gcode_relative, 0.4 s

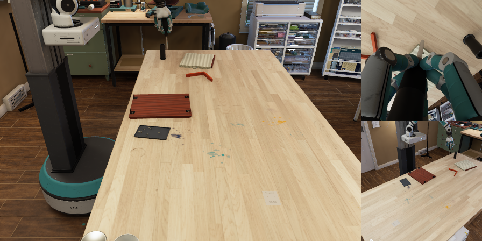R 540 341 1025, 12 10 -99, 38 92 14, 21, tips 0 -22 145, 12 -7 144, 8 10 144, -12 17 146, -29 -6 148. Base. Camera 683 -1569 1505, -2 86 -52, 100 2 0

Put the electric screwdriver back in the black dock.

G91 G1 X-17.3 Y87.7 Z3.3 A-4.0 B-0.2 C11.4 S6.4
M100 (ring) -0.8 -1.0 -0.1
